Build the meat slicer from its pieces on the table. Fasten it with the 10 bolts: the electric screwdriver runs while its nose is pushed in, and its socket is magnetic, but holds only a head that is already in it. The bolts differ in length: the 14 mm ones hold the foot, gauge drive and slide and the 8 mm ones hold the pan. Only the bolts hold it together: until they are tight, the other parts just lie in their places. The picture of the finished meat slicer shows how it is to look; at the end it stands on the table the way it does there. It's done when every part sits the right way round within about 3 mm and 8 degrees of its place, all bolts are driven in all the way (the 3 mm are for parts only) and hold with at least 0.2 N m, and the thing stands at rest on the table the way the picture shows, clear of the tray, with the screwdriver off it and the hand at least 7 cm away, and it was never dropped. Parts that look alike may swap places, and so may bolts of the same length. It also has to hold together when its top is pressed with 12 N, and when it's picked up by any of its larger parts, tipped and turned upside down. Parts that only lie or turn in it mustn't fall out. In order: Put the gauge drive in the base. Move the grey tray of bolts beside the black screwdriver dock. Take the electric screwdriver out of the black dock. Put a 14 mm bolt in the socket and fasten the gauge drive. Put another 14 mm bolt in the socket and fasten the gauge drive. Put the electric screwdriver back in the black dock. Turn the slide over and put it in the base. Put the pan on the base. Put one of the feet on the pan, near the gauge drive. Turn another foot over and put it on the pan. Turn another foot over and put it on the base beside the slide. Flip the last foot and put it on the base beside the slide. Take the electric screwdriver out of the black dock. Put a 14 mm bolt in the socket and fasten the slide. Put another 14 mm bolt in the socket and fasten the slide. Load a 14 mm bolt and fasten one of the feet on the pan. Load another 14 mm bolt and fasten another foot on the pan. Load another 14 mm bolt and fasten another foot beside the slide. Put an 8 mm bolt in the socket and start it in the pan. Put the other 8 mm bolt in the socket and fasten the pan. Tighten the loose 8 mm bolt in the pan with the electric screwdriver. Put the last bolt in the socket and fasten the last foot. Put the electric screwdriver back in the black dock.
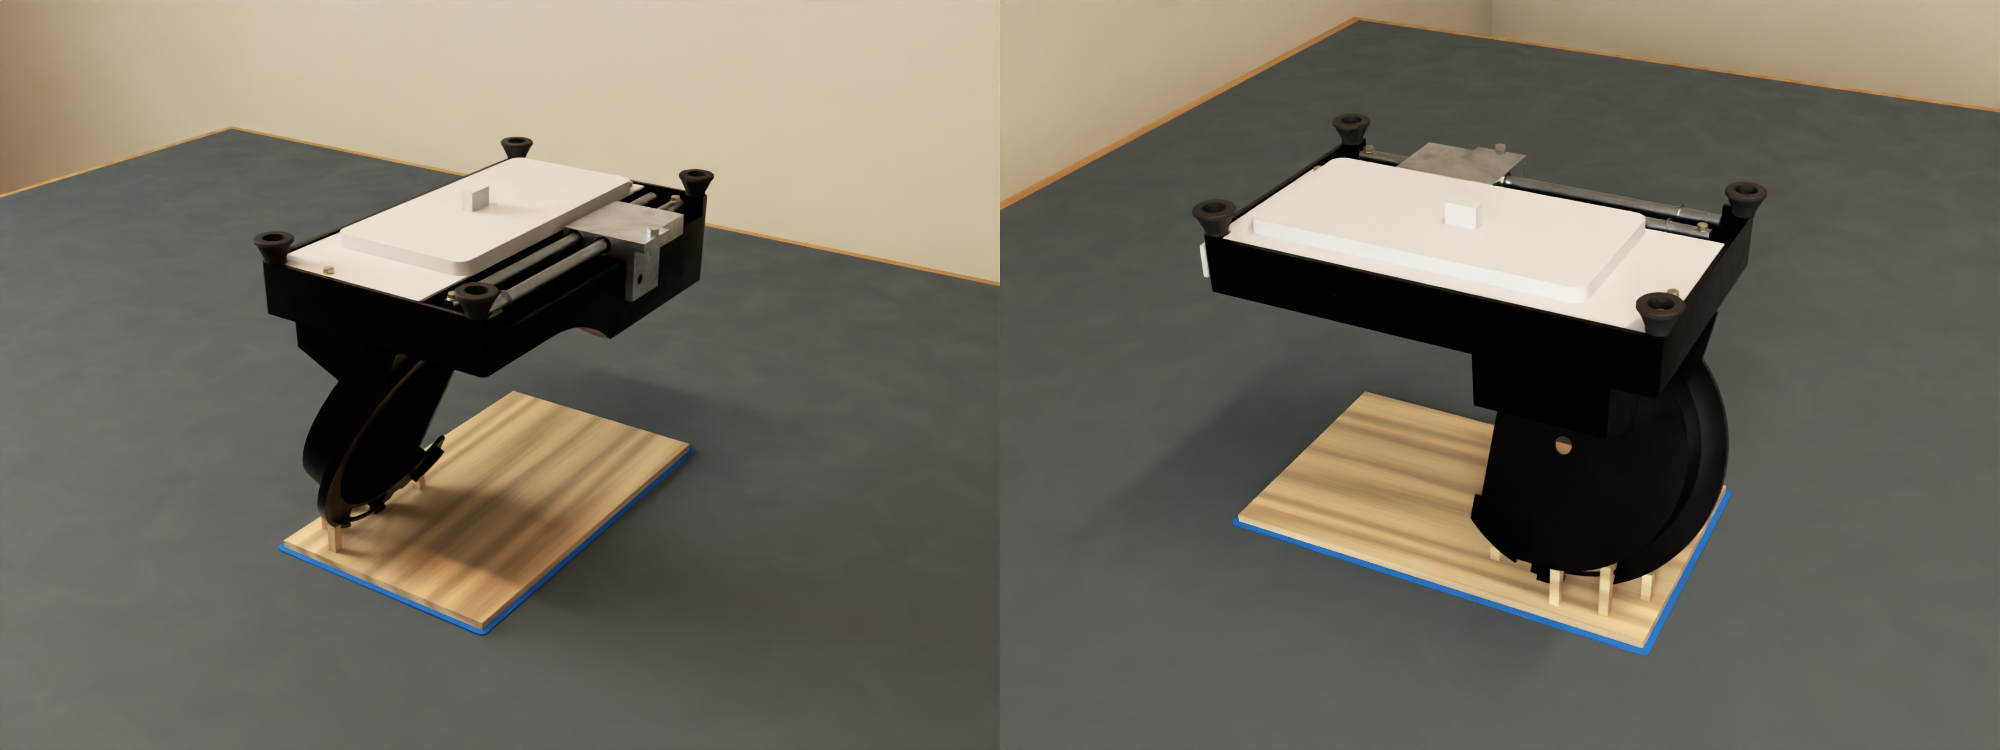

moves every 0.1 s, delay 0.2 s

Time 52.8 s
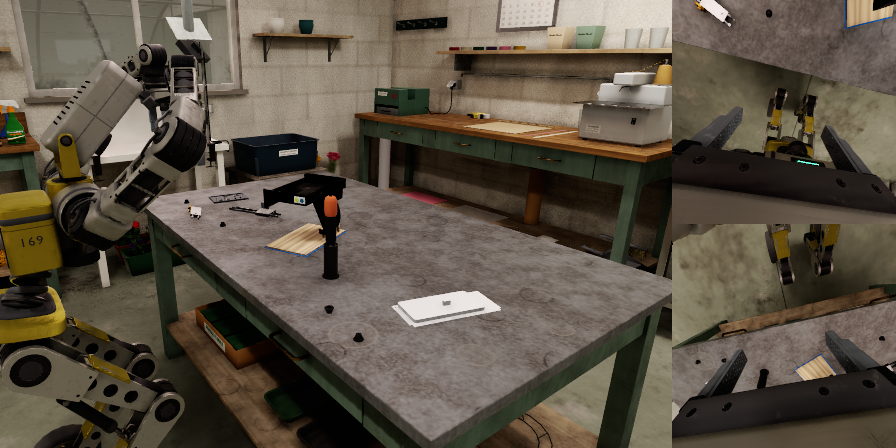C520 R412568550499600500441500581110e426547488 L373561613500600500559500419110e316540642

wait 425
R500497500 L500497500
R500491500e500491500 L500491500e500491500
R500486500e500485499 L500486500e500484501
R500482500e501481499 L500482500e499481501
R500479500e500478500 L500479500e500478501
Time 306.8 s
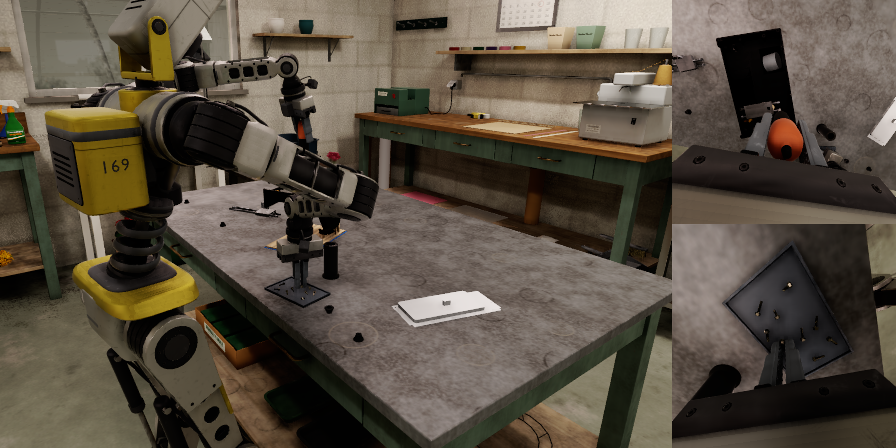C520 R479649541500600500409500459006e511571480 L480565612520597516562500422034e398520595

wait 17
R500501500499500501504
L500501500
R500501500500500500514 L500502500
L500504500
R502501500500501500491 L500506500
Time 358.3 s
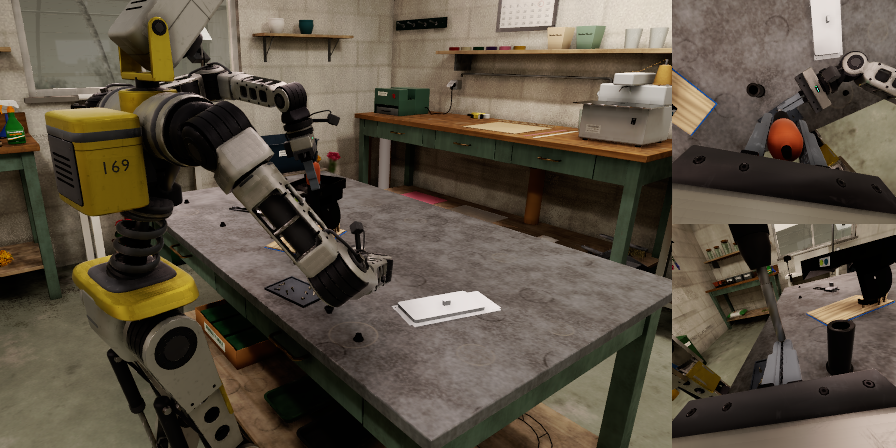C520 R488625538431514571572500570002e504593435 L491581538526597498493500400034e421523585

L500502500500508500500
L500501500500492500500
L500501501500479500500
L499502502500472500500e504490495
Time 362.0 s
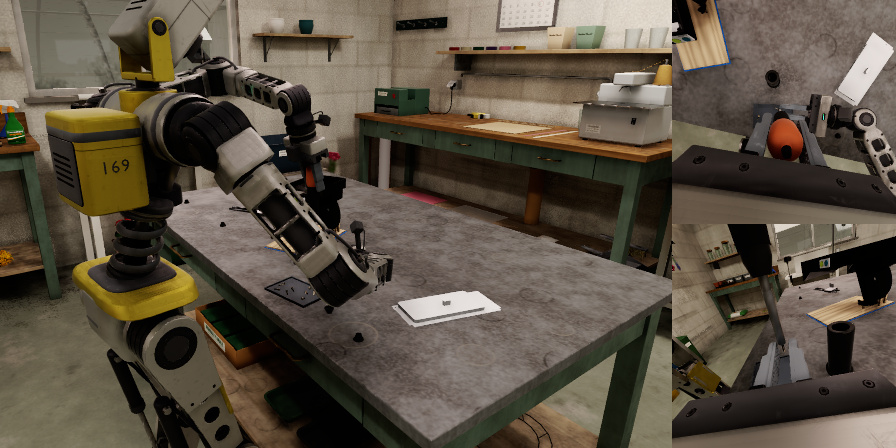C520 R488625538431513571572500570015e504593435 L490583539520597516562500421034e427519579

L500496500
L500494500
L500491500
L500489500
L500488500
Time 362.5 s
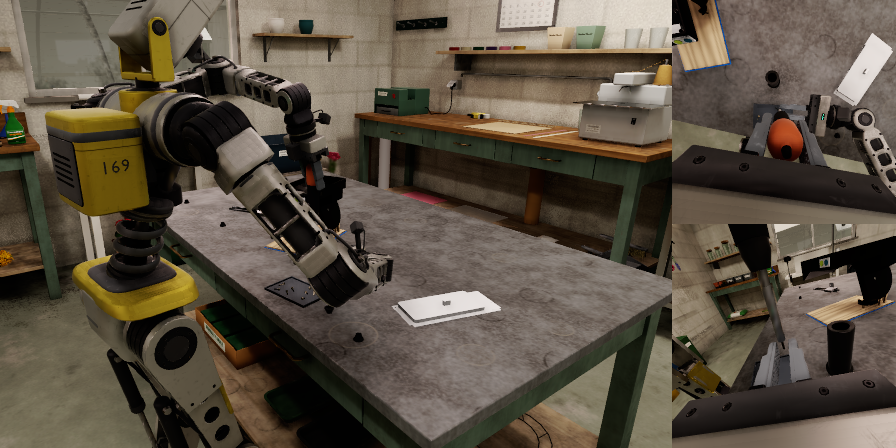C520 R488625538431513571572500570015e504593435 L490581539520597516562500421034e427518579

L501489500
L501491499
L500494499
hold
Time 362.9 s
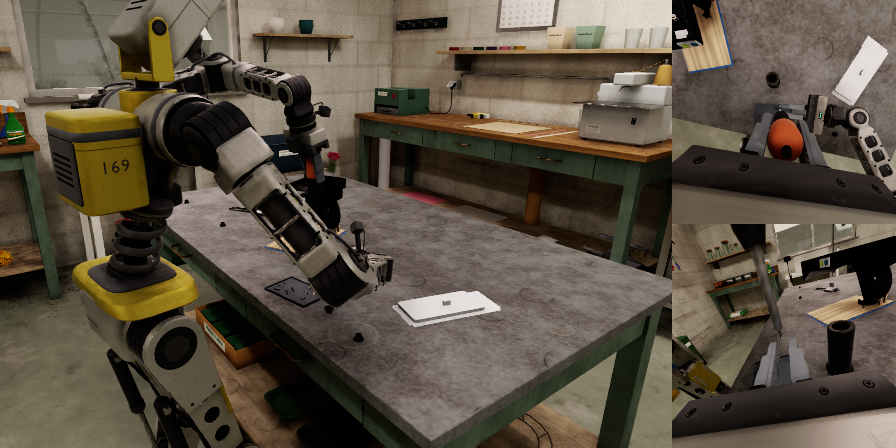C520 R488625538431513571572500570015e504593435 L490577539520597516562500421034e426517579

hold
hold
hold
hold
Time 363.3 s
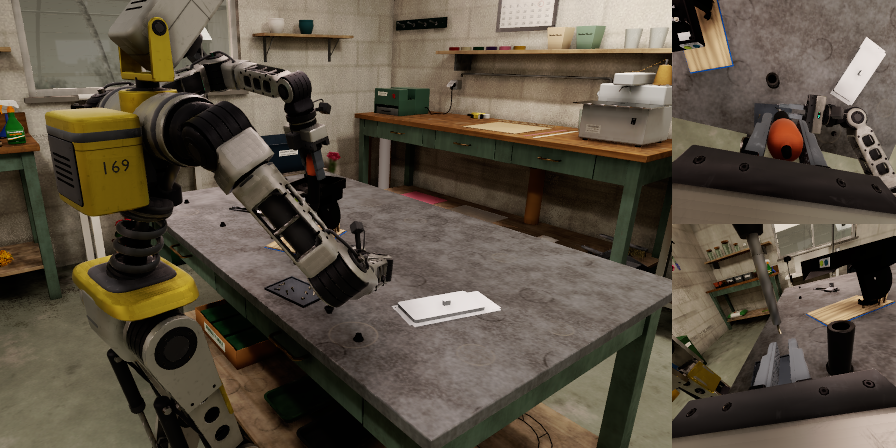C520 R488625538431513571572500570015e504593435 L490576539520597516562500421034e426516578

hold
hold
hold
hold
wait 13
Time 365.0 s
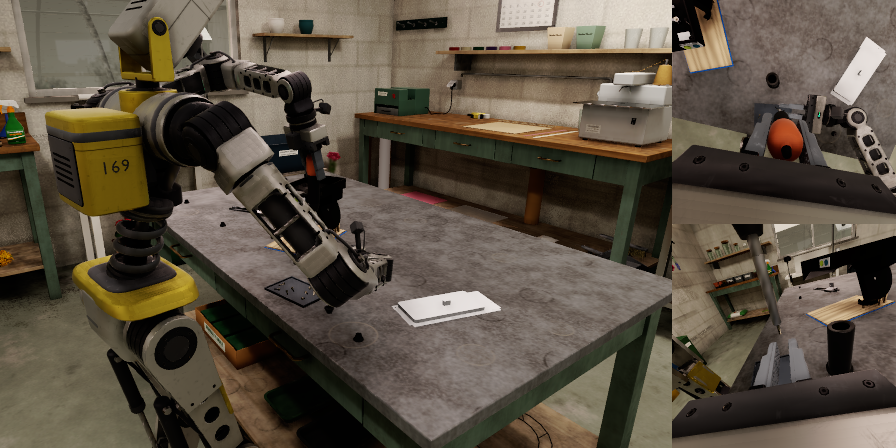C520 R488625538431513571572500570015e504593435 L490576539520597516562500421034e426516578

hold
L499497502
L497493504
L495486511
L494479518
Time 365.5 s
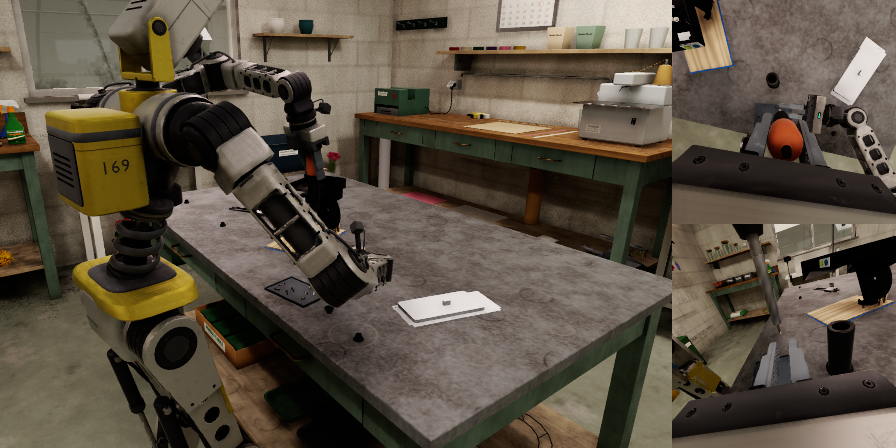C520 R488625538431513571572500570015e504593435 L490575539520597516562500421034e426516579

L492475526
L490474532e476489514
L488476537
L487478539
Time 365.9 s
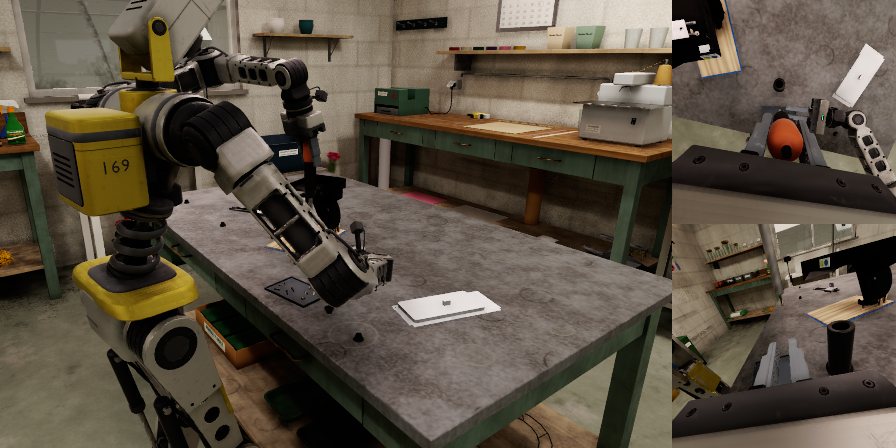C520 R488625538431513571572500570015e504593435 L488567547520597516562500421034e420513583

L487481540
L487483541
L487486543
L486489544e473501509
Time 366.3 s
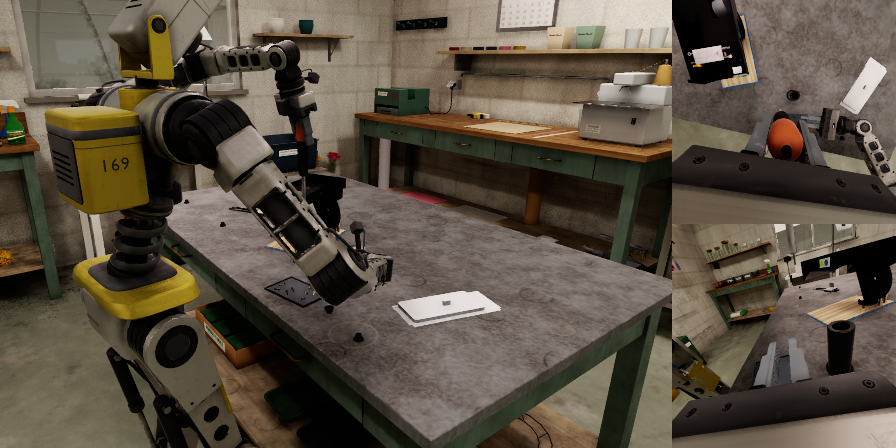C520 R488625538431513571572500570015e503592436 L482558564520597516562500421034e408511589

L485491544
L485492543
L485494543
L485496543
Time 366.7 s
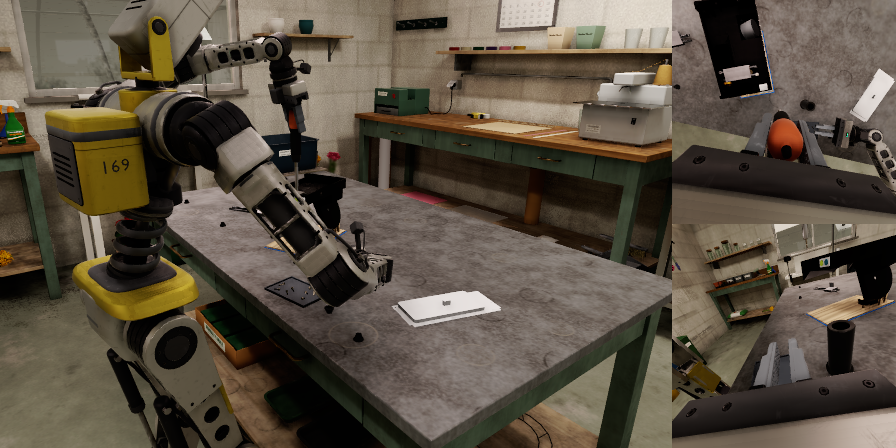C520 R488625538431513571572500570015e503593435 L476553583520597516562500421034e396512593

L485497544e483503504
L485497544
L485498544
L485502544
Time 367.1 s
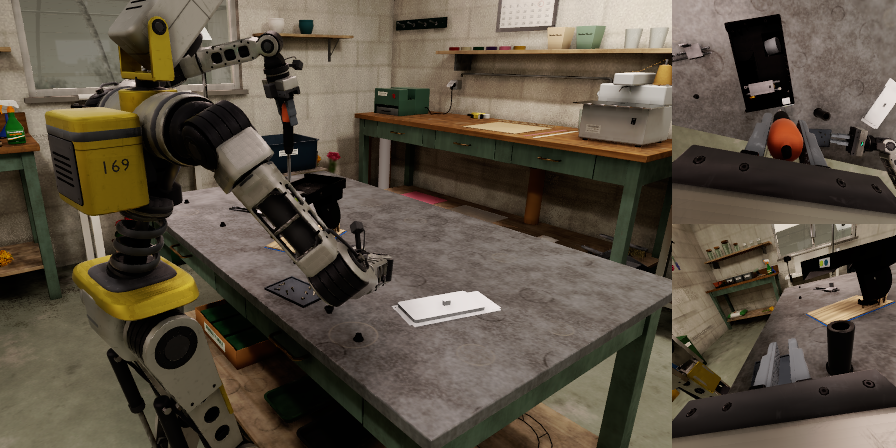C520 R488625538431513571572500570015e503593435 L469552603520597516562500421034e388515596

L487505540
L489507535
L492509526
L495511516
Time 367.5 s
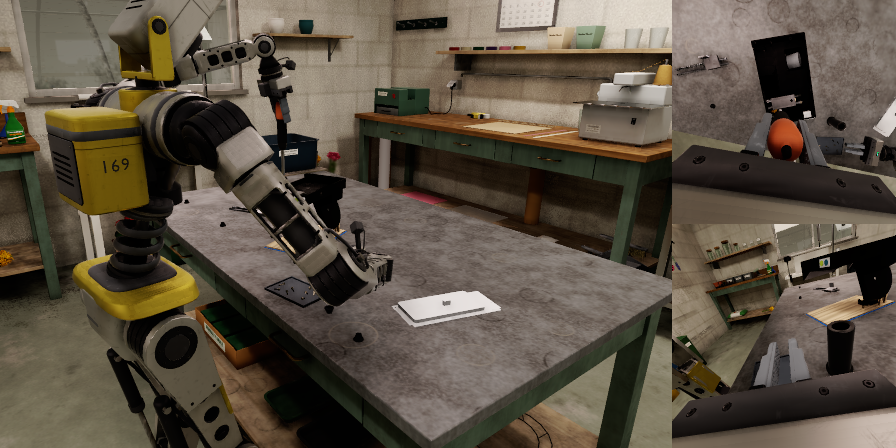C520 R488625538431513571572500570015e503593435 L463553622520597516562500421034e384518597

L497510508e497502500
L498507503
L500503500
R500500500
